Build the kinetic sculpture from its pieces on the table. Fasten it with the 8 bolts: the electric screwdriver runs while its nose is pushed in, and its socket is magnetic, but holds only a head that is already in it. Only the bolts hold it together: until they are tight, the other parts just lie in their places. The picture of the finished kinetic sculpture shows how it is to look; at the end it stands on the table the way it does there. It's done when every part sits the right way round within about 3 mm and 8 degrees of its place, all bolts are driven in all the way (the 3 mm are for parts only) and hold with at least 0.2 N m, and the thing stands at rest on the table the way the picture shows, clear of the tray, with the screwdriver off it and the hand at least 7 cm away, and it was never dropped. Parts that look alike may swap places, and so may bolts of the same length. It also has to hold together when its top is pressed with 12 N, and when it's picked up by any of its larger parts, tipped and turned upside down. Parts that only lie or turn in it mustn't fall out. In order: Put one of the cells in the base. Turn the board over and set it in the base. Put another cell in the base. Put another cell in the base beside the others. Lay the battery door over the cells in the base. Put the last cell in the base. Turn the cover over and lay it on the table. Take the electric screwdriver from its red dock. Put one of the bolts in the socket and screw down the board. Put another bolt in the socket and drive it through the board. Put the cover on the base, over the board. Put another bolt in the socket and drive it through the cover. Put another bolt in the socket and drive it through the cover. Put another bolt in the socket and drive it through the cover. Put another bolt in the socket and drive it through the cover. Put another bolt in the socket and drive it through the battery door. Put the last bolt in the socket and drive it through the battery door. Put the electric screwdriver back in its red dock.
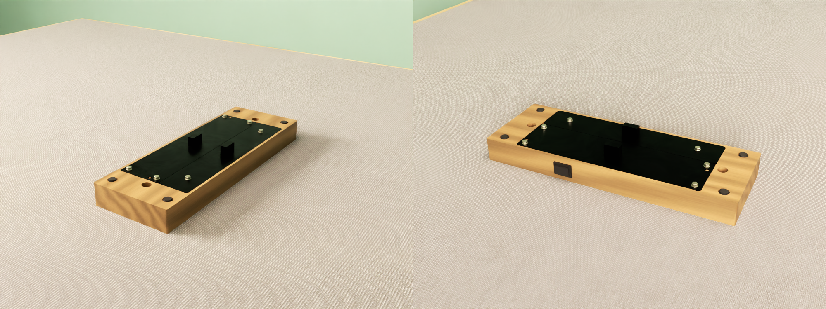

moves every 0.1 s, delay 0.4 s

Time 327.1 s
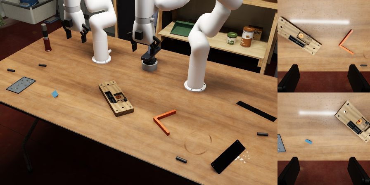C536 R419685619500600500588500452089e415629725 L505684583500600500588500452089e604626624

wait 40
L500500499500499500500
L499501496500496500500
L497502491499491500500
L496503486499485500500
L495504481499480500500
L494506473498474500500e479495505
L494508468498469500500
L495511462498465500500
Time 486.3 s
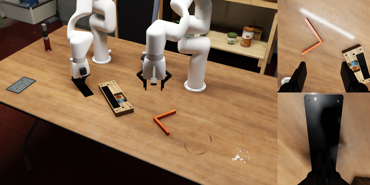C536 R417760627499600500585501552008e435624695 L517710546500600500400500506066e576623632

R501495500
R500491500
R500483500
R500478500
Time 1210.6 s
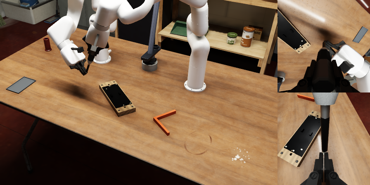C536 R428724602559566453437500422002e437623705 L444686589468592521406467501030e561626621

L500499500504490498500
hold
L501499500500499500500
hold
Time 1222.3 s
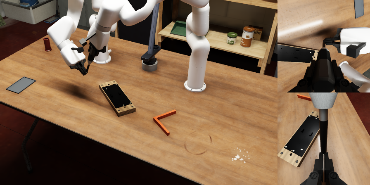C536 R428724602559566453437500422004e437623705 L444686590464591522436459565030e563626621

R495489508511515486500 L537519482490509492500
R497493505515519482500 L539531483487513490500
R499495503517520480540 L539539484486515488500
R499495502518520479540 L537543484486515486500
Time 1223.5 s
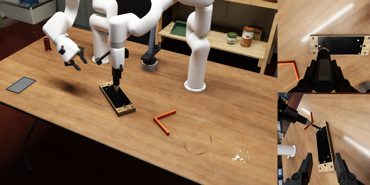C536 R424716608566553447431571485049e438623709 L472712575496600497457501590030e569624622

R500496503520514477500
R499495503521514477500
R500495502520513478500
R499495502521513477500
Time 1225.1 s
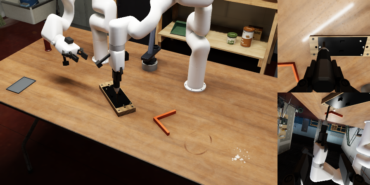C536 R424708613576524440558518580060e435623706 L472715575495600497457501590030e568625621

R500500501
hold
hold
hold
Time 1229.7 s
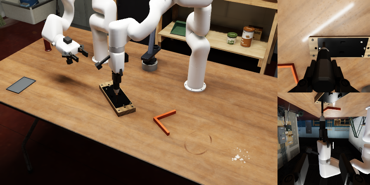C536 R424708615577521439562500578060e434623707 L472717575495600497457501590030e567625621

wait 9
L499500499
hold
hold
hold
L500499500
L501499501
hold
hold
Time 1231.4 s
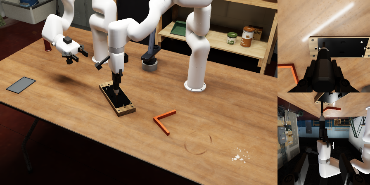C536 R424708615577521439562500578060e435623707 L472717575496600498457500590030e567625621

L500500500
hold
hold
hold
hold
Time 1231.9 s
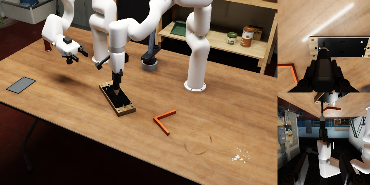C536 R424708615577521439562500578060e434623707 L472717575495600497457501590030e567625621

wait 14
L500500500
L501501500
L501503500
L502503500
L502504501
L503506502
L503507502
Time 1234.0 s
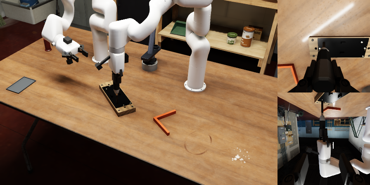C536 R424708615577521439562500578060e435623707 L472718575495600497457500590030e567625621

L502507502
L502507501
hold
hold
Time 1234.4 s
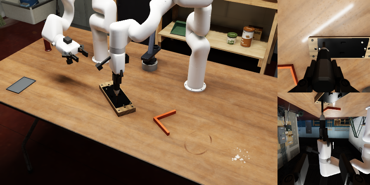C536 R424708615577521439562500578060e434623707 L472718575494600497457500590030e568625621

hold
L502507501
hold
hold
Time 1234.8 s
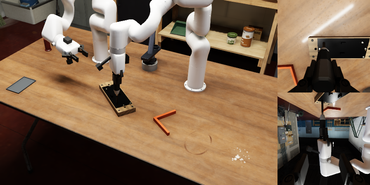C536 R424708615577521439562500578060e434623707 L472719575494600497457500590030e568625621

hold
hold
hold
L502507501
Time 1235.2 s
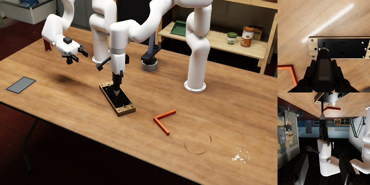C536 R424708615577521439562500578060e434623707 L472719575494600497457500590030e567625621

hold
hold
hold
hold
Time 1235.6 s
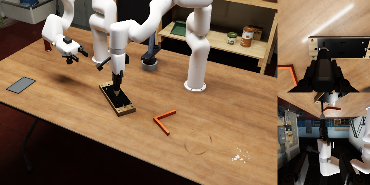C536 R424708615577521439562500578060e434623707 L472719575494600497457500590030e567625621

L502507501
hold
hold
hold
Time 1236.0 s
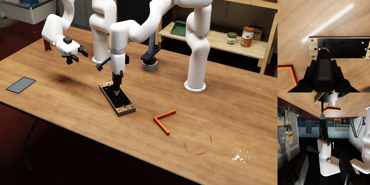C536 R424708615577521439562500578060e434623707 L472719575494600497457500590030e567625621

L503507502
hold
hold
L502507501
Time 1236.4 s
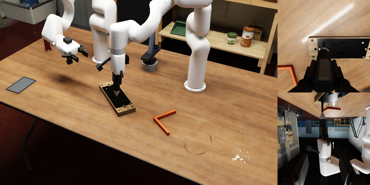C536 R424708615577521439562500578060e434623707 L472719575494600497457500590030e567625621

hold
hold
L503507502
hold
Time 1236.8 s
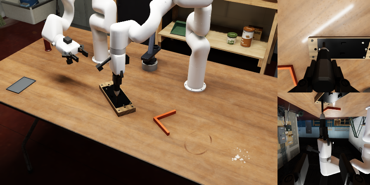C536 R424708615577521439562500578060e434623707 L472720575494600497457500590030e568625621

hold
L502508501
hold
hold
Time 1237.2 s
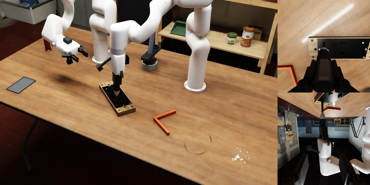C536 R424708615577521439562500578060e434623707 L472720575494600497457500590030e567625621

L503508502
hold
hold
hold
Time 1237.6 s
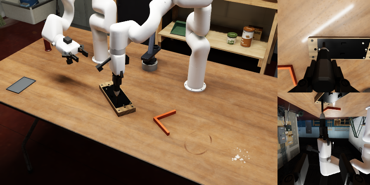C536 R424708615577521439562500578060e434623707 L472720575494600497456500590030e567625621

hold
hold
hold
hold
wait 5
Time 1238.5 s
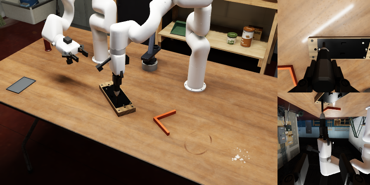C536 R424708615577521439562500578060e434623707 L472720575494600497457500590030e567625621

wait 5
L502506501
L501502502501499498500
L501500502501497498500
L501500501500496499500
L500500501501497499500
L500499500
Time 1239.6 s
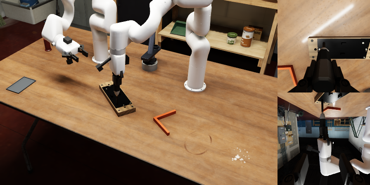C536 R424708615577521439562500578060e434623707 L472720575494600497457500590030e567625621

L500498500
L500497500
L499495500
L499493500
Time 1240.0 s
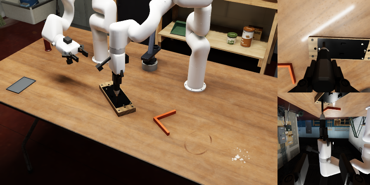C536 R424708615577521439562500578060e434623707 L472719575495600497453501588030e567625621

L498493500
hold
L501500500
hold
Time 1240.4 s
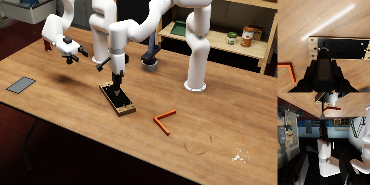C536 R424708615577521439562500578060e434623707 L472719575496600497453501588030e567625621

hold
hold
hold
hold
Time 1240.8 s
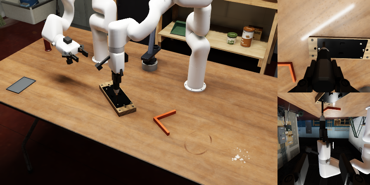C536 R424708615577521439562500578060e435623707 L472717575496600498453500588030e567625621

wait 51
L500496500
L500491500
L496482503499501500500
L489474509500504500500
L479472518500508500500
L470478526500512500500
R502501498 L464487532500515500500
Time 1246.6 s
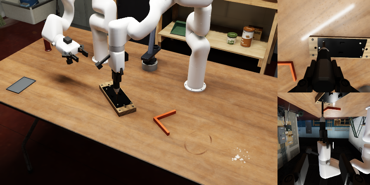C536 R424708615577521439562500578060e434623707 L472715575496600497453500588030e567625621

R507502494 L461490533500516500500
R514505489 L461492531500515501500e473508505
R521510484 L463497529500514501500
R524512482 L469502523500511501500
